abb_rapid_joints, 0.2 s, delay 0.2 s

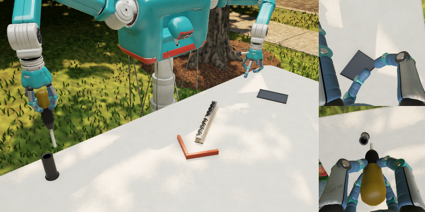R joints 33 124 -66 88 127 -66 -64, 237 -704 291, 1 2 -100, 82 57 2, 26, tips 0 -19 123, 20 0 122, 0 21 123, -19 0 123. L joints 61 77 -83 128 -106 69 -98, 333 314 131, 0 0 -100, -97 -26 0, 13, tips 0 13 111, 96 0 109, 0 -13 111, -96 0 109. Torso joints 496. Base. Camera 1002 -911 734, -64 56 -53, 66 75 0
T_ROB_R: MoveAbsJ [32.9,124.4,-66.4,87.9,127.3,-66.1,-63.7], vmax, fine, tool0;
T_ROB_R: g_MoveTo 26.4;
T_ROB_R: Set_thumb [0.0,-19.2,123.0];
T_ROB_R: Set_index [20.5,0.0,122.5];
T_ROB_R: Set_middle [0.0,20.6,123.0];
T_ROB_R: Set_ring [-19.3,0.0,122.7];
T_ROB_L: MoveAbsJ [61.1,76.9,-82.5,127.7,-106.2,68.7,-98.1], vmax, fine, tool0;
T_ROB_L: g_MoveTo 13.2;
T_ROB_L: Set_thumb [0.0,13.2,111.0];
T_ROB_L: Set_index [95.6,0.0,109.2];
T_ROB_L: Set_middle [0.0,-13.4,111.1];
T_ROB_L: Set_ring [-96.0,0.0,108.7];
Set_torso [496.1];
Set_base [0.0,0.0,0.0];

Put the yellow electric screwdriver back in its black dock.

T_ROB_R: MoveAbsJ [32.4,122.6,-69.0,81.2,129.1,-66.4,-66.6], vmax, fine, tool0;
T_ROB_R: g_MoveTo 11.4;
T_ROB_R: Set_thumb [0.0,4.8,109.0];
T_ROB_R: Set_index [-12.5,-7.0,100.5];
T_ROB_R: Set_middle [1.0,-10.4,102.9];
T_ROB_R: Set_ring [12.7,-7.0,100.7];
T_ROB_L: MoveAbsJ [61.0,77.0,-82.6,127.7,-106.3,68.6,-98.2], vmax, fine, tool0;
T_ROB_L: g_MoveTo 13.6;
T_ROB_L: Set_thumb [0.0,13.7,111.6];
T_ROB_L: Set_index [97.5,0.0,107.3];
T_ROB_L: Set_middle [0.0,-14.0,111.1];
T_ROB_L: Set_ring [-96.2,0.0,108.5];
